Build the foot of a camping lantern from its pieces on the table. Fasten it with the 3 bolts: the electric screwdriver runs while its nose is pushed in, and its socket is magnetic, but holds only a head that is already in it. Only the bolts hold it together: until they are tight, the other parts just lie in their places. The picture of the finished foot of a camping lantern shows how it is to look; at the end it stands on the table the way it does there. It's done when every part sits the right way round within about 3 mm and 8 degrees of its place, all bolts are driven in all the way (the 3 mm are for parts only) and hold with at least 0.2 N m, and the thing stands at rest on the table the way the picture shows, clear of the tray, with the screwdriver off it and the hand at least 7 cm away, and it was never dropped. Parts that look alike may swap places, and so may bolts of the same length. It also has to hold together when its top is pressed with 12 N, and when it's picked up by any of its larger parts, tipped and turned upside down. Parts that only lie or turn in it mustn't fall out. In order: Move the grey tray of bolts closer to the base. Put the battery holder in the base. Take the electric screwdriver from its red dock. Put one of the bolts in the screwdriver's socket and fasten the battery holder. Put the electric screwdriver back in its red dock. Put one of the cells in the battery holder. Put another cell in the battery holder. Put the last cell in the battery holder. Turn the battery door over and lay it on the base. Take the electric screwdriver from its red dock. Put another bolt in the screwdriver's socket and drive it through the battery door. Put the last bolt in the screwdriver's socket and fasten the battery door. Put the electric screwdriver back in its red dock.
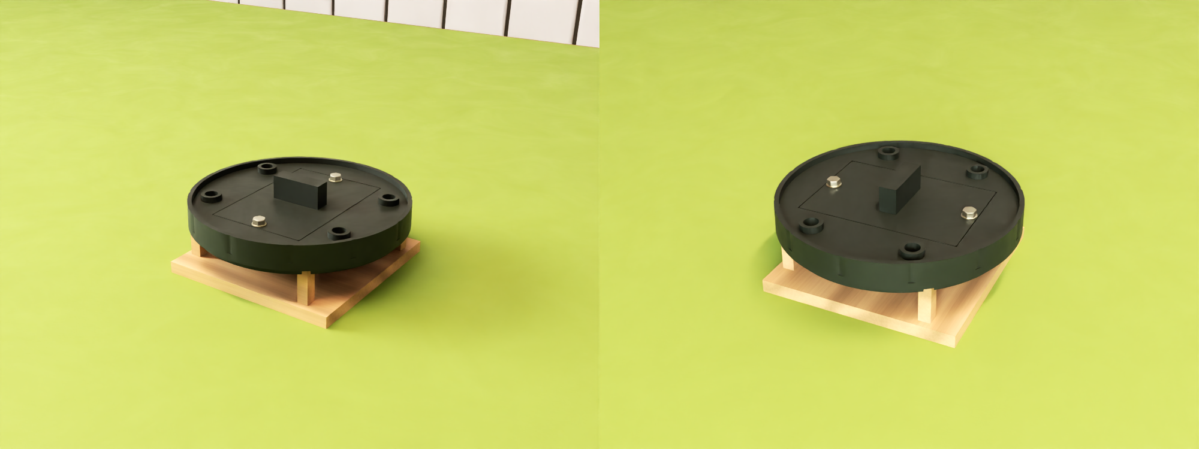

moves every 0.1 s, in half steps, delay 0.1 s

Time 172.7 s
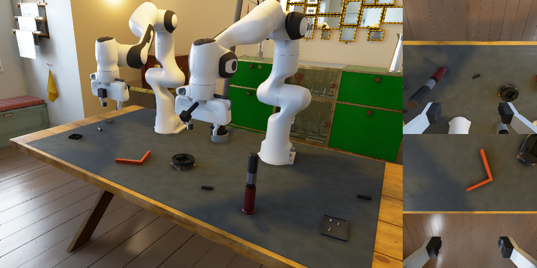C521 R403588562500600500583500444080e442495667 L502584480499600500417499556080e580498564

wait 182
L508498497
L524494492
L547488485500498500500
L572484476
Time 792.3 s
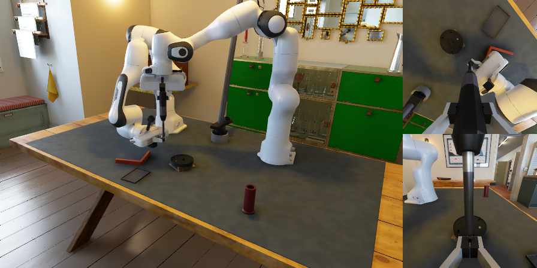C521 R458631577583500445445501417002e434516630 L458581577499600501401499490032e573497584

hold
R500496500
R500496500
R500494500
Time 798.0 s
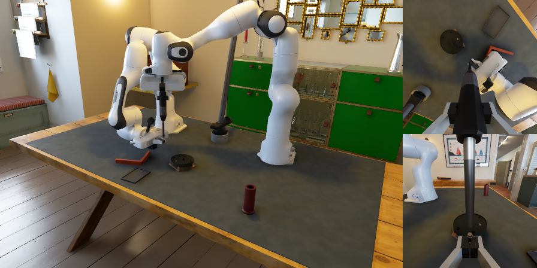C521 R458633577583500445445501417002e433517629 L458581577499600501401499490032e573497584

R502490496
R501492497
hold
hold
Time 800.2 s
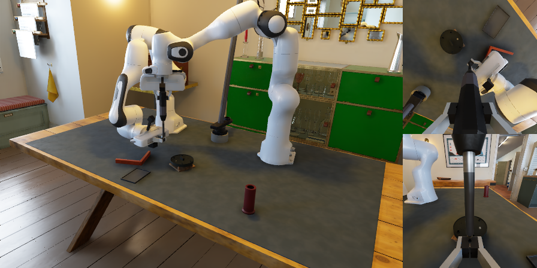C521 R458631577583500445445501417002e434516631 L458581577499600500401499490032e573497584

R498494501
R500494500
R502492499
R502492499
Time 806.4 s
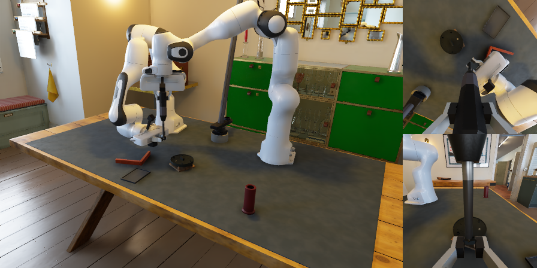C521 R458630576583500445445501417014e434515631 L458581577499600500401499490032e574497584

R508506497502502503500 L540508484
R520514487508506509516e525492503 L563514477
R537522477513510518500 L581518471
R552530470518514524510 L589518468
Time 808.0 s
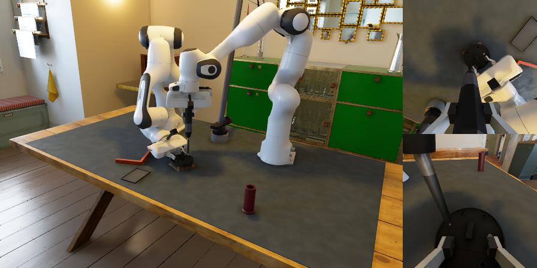C521 R478647564568534435431501428044e451515629 L488597566499600500401499490032e594493582

R497504499
R499506498
hold
hold
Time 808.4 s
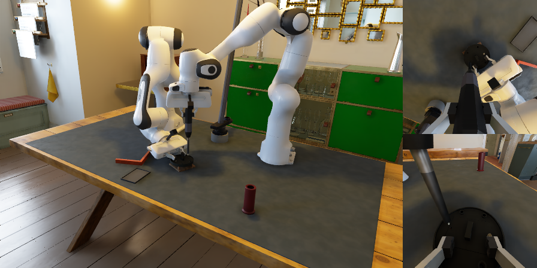C521 R478647564568533435431500428044e451516629 L488597566499600500401499490032e594493582

hold
R499504503
hold
hold
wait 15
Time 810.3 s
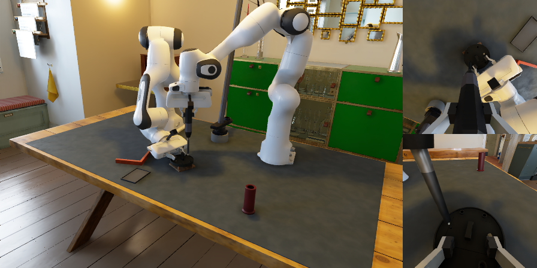C521 R478647564568533435431500428044e451516629 L488597566499600500401499490032e594493582

hold
hold
hold
hold
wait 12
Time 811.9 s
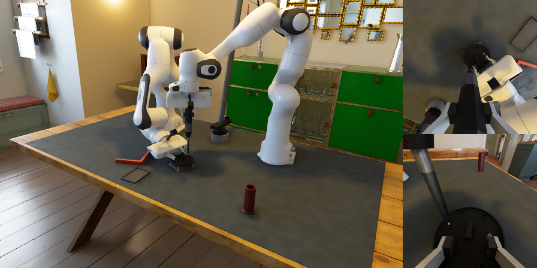C521 R478647564568533435431500428044e451516629 L488597566499600500401499490032e594493582

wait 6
L500504500
L498510501
L500514500
L501510502
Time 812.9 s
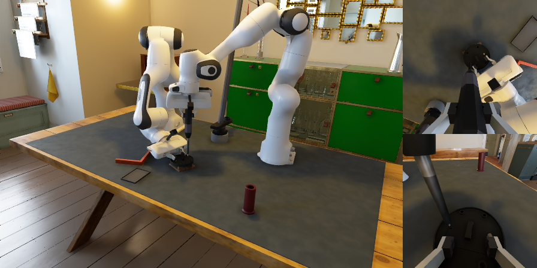C521 R478647564568533435431500428044e451516629 L488599566499600500401499490032e592493582

L500506500
hold
hold
hold
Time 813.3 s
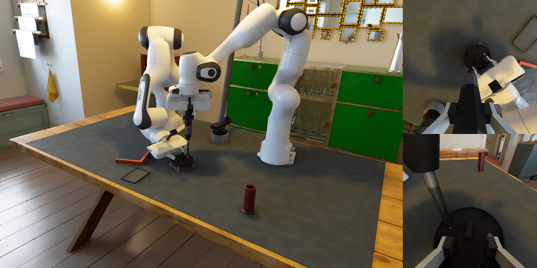C521 R478647564568533435431500428044e451516629 L488600566499600500401499490032e592493582

hold
hold
hold
hold
L503498501
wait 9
L500500500
L500502500
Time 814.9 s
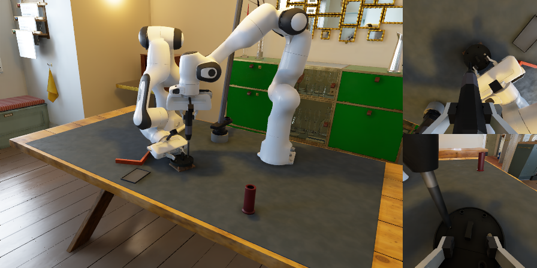C521 R478647564568533435431500428044e451516629 L488600566499600500401499490032e592493582

hold
L500502500
L500502500
L503504501
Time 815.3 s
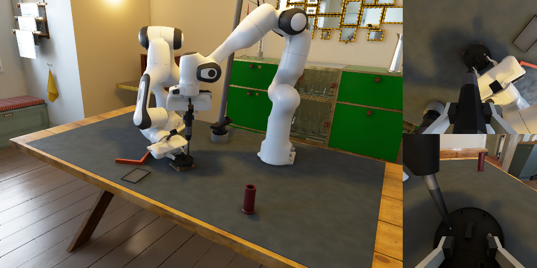C521 R478647564568533435431500428044e451516629 L488601566499600500401499490032e592493582

hold
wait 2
L500504500
hold
hold
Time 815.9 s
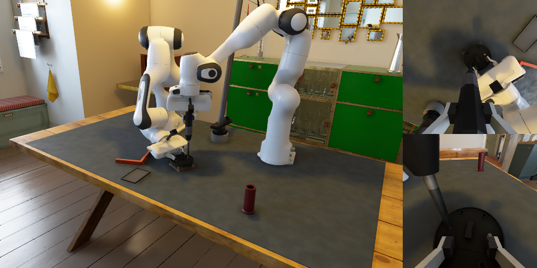C521 R478647564568533435431500428044e451516629 L488601566499600500401499490032e592493582

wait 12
L500500500
L500496500
L500494500
L497494499
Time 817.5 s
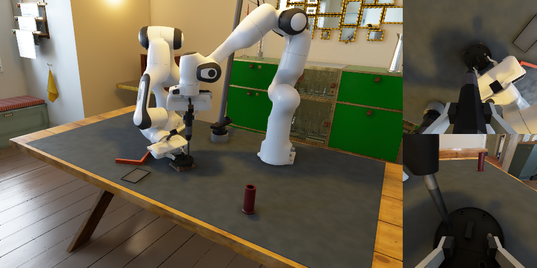C521 R478647564568533435431500428044e451516629 L488601566499600500401499490032e592493582

hold
L497500499
L500502500
L500504500
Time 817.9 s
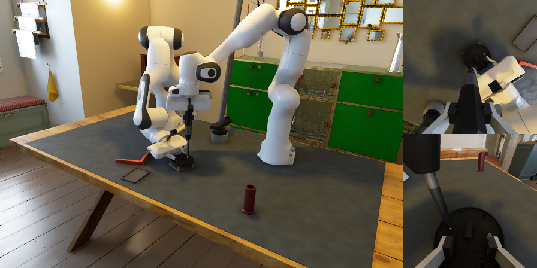C521 R478647564568533435431500428044e451516629 L488601566499600500401499490032e591493582

L500502500
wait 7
L500500500
L500496500
L500494500
L500494500
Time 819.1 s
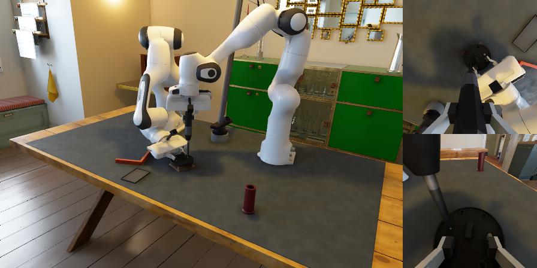C521 R478647564568533435431500428044e451516629 L488601566499600500401499490032e591493582

L500496500
L500500500
L500502500
L500504500
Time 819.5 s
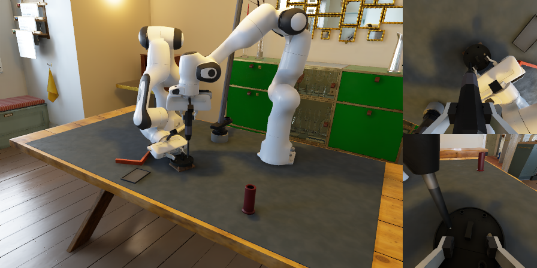C521 R478647564568533435431500428044e451516629 L488601566499600500401499490032e591493582

hold
hold
hold
hold
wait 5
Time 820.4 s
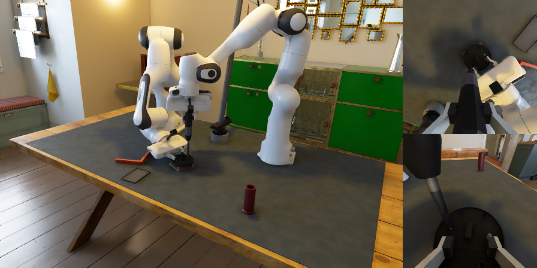C521 R478647564568533435431500428044e451516629 L488601566499600500401499490032e591493582

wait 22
L500500500
L500502500
L500504500
L499504498
L499504498
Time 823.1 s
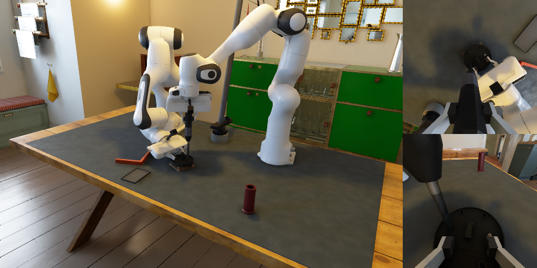C521 R478647564568533435431500428044e451516629 L488602566499600500401499490032e591493582

L502506499
L503508501
L503508501
L500508500
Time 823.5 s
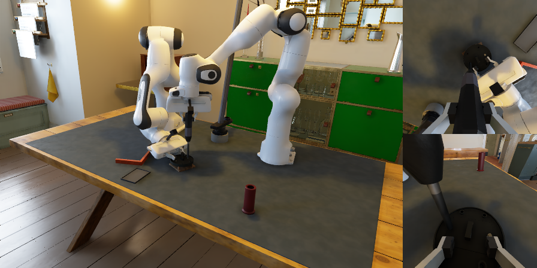C521 R478647564568533435431500428044e451516629 L488603566499600501401499490032e590493582

hold
hold
hold
hold
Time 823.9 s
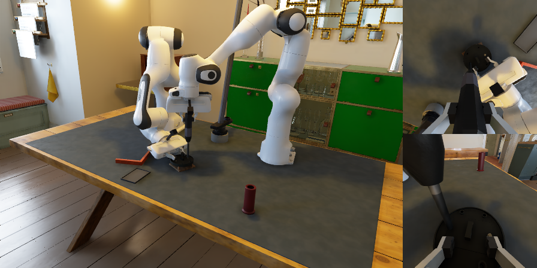C521 R478647564568533435431500428044e451516629 L488603566499600501401499490032e590493582

hold
hold
L500506500
L500508500
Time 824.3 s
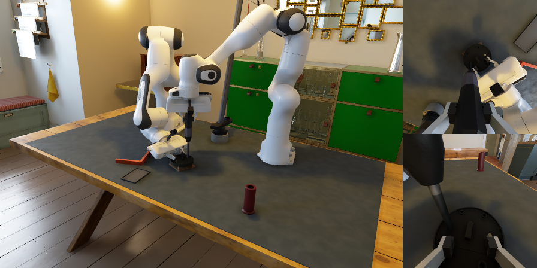C521 R478647564568533435431500428044e451516629 L488603566499600501401499490031e590493582

hold
hold
hold
hold
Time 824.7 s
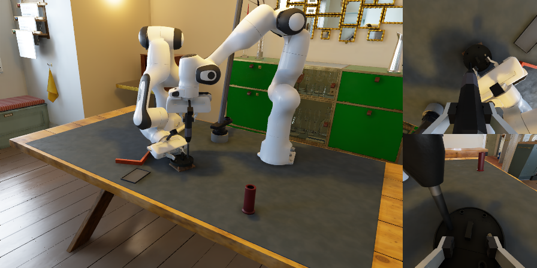C521 R478647564568533435431500428044e451516629 L488603566499600501401500490031e590493582

hold
hold
L502508499
hold
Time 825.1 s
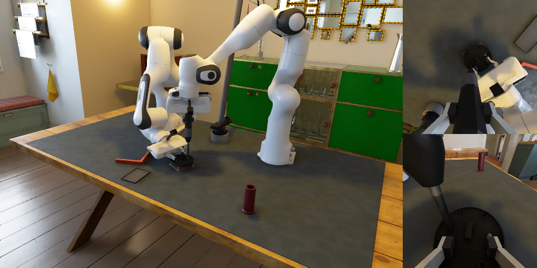C521 R478647564568533435431500428044e451516629 L488603566499600501401499490032e590493582

hold
hold
L500506500
hold
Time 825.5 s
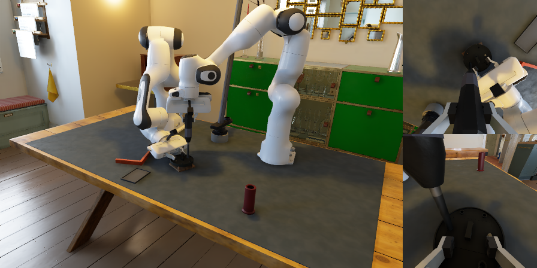C521 R478647564568533435431500428044e451516629 L488603566499600501401499489032e589493582

hold
hold
L500508500
hold
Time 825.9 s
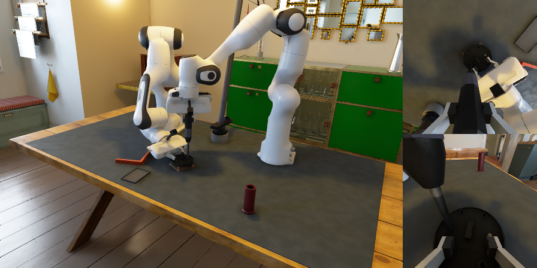C521 R478647564568533435431500428044e451516629 L488604566500600501401500489032e589493582

hold
hold
hold
hold
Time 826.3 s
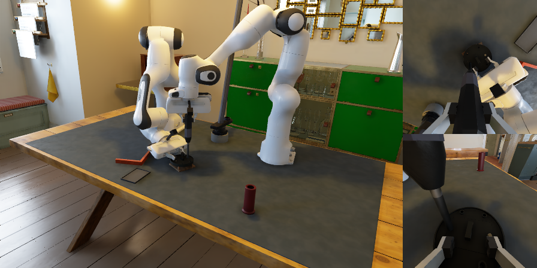C521 R478647564568533435431500428044e451516629 L488604566500600501401500489032e589493582

hold
hold
hold
hold
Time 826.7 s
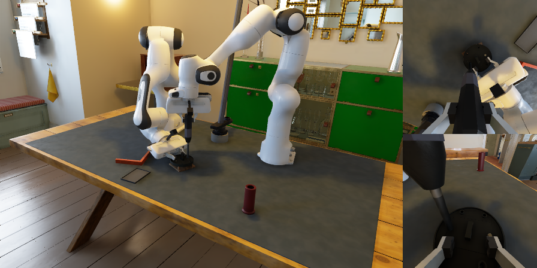C521 R478647564568533435431500428044e451516629 L488604566500600501401500489032e589493582

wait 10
L500502500
L503494501
L502480499
L502466499
L499446498
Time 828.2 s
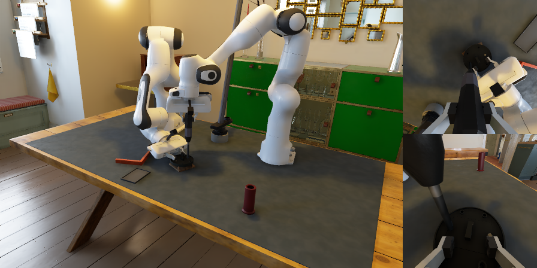C521 R478647564568533435431500428044e451516629 L488602566499600501401499490032e592493582

L499438498
L498442497
L497458499
L498478501
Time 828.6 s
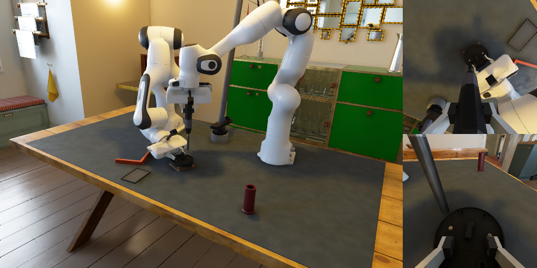C521 R478647564568533435431500428044e451516629 L488589566499600500401499490032e597493583

hold
L500496500
hold
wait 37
R499498503 L500488500
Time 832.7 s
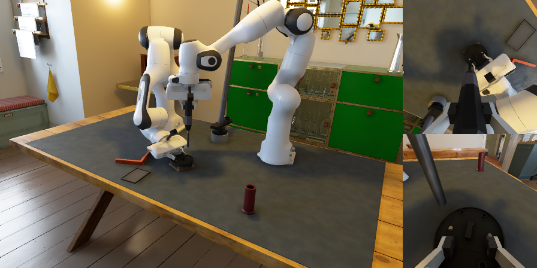C521 R478647564568533435431500428044e451516629 L488588566499600500401499490032e598493583

R499486503 L503474501
R490468514 L514462482
R471454530500500500503 L528458454e539502490
R452454547 L542466428
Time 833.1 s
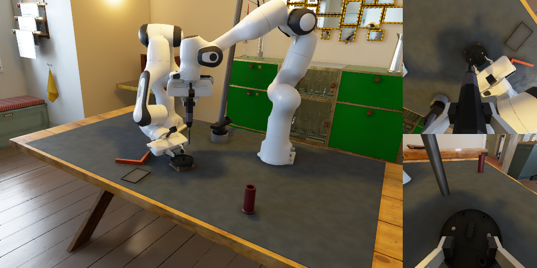C521 R475642567568534435431500428044e450511634 L491582562499600500401499490032e603493582

R442458558500500500510 L550480419
R432468564 L554492414
R427478567500500500504 L554492414
R431486563 L554490414
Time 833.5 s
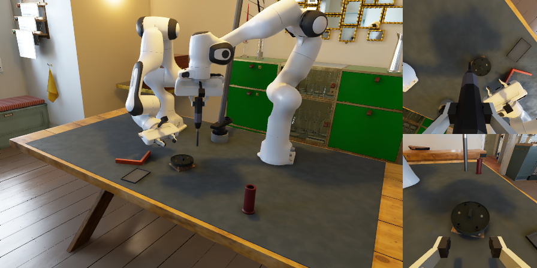C521 R460634582567534434430500428058e444503646 L503579542499600501401499490032e611494581

R441490553 L556488413
R457494541 L556490413e525506494
R470496528 L556490413
R486498516 L554490414
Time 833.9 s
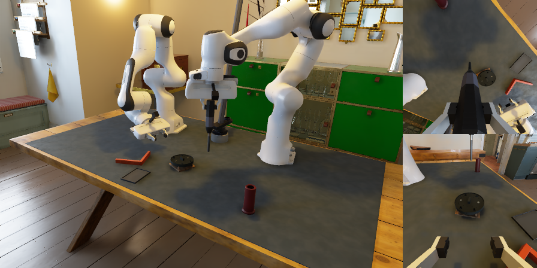C521 R452633589568534435430500428058e439501651 L514578526499600501401499490032e616495581

R493500504500498500505 L553490412
R498500501 L555492411
L557494410
R500500500500500500497 L555492411e497500488
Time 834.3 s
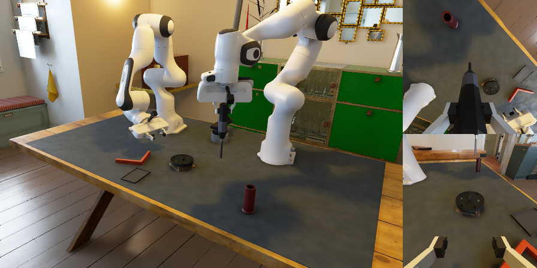C521 R451633590568534435431500428063e439501651 L527576505499600501401499490032e617495580

L553490412
L554490417
L555490418
L554490417
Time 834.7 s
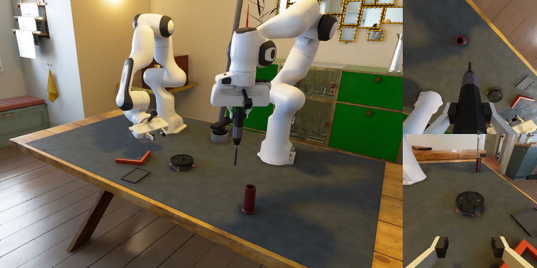C521 R451633590568534435431500428060e439501651 L537575489499600501401499490032e614495577

L549494417
L540514432
L528536454
L515542479
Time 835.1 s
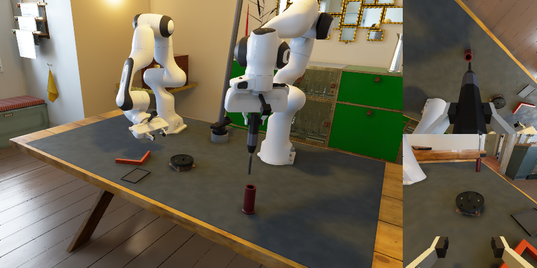C521 R451633590568534435431500428060e439501651 L547579474499600500401499490032e607494573

L503532493
L498516501
hold
hold
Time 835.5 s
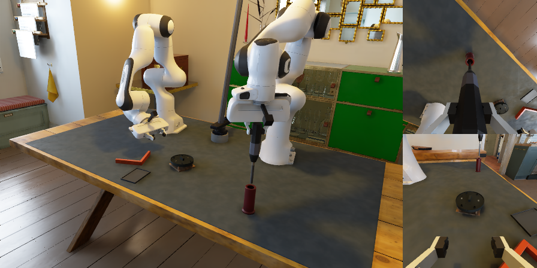C521 R451633590568534435431500428060e439501651 L547582474499600500401499490032e605494573

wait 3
L499498498
hold
L500498500
hold
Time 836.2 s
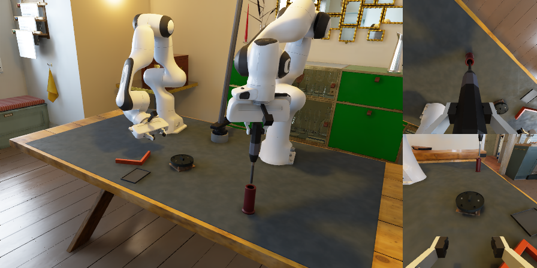C521 R451633590568534435431500428060e439501651 L547582474499600500401499490032e605494572

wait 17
L500502500
L500512500
L501526502
L501538502
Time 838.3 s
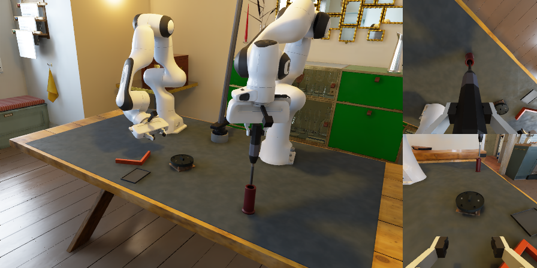C521 R451633590568534435431500428060e439501651 L547586474499600500401499490032e604494572

L501548502
L500552500
L500554500
L500554500
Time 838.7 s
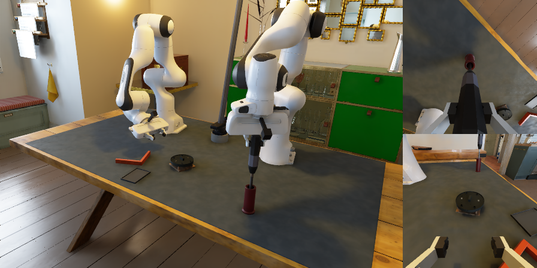C521 R451633590568534435431500428060e439501651 L547596474499600500401499490032e598494570

L500550500
L501544502
L500534500
L500526500
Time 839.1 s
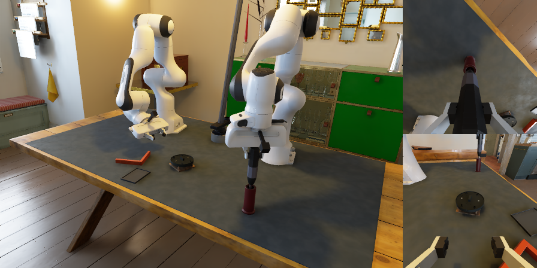C521 R451633590568534435431500428060e439501651 L547606474499600500401499490032e590495567

L500516500
L500508500
L500504500
L500504500
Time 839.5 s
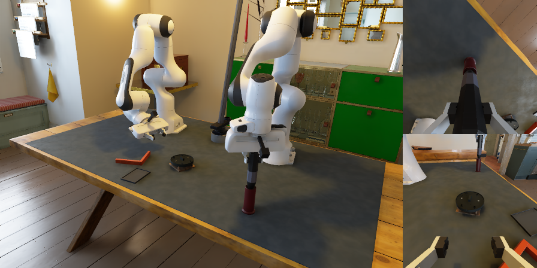C521 R451633590568534435431500428060e439501651 L547609474499600500401499490032e588496566

L500504500
L500504500
L500502500
hold
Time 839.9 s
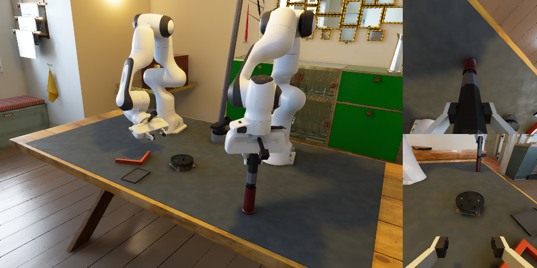C521 R451633590568534435431500428060e439501651 L547610474499600500401499490032e587496566

hold
hold
hold
L500502500500500500524
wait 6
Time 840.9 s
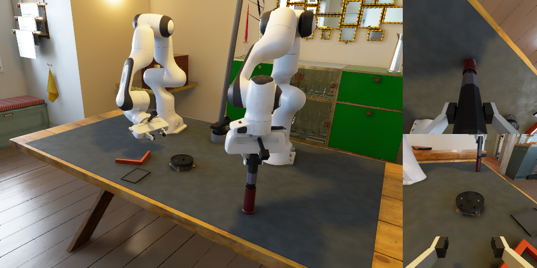C521 R451633590568534435431500428060e439501651 L547610474499600500401499490055e587496566

hold
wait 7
L502490499
L502478499
L502456499
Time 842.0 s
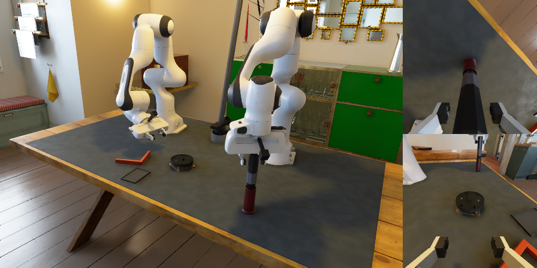C521 R451633590568534435431500428060e439501651 L547608474499600500401499490056e589496567

L503434501
L503420501e566494518
L501426502
L500444500
